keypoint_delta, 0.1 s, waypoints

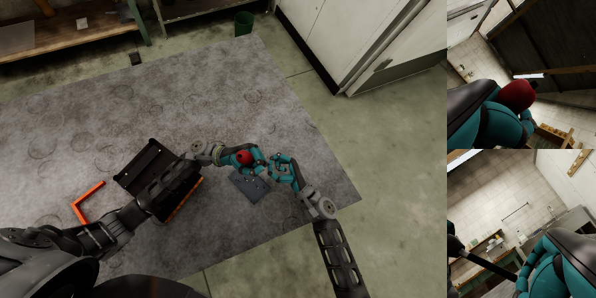R 146 613 183, -94 17 30, 23 -34 91, 0, tips 19 41 106, 19 53 108, 7 45 63, -10 43 56. L 97 450 99, 53 -20 -82, -66 52 -55, 0, tips 35 -62 103, 19 -36 70, 5 -35 70, -9 -31 64. Base. Camera 738, 0 93 36, 100 0 0

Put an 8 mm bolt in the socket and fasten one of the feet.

R501501501499502496501499504t501505497i501494497m500499501r500500500 L499498500501501500501501500t500498500i502490485m499491488r499489492 B500500500
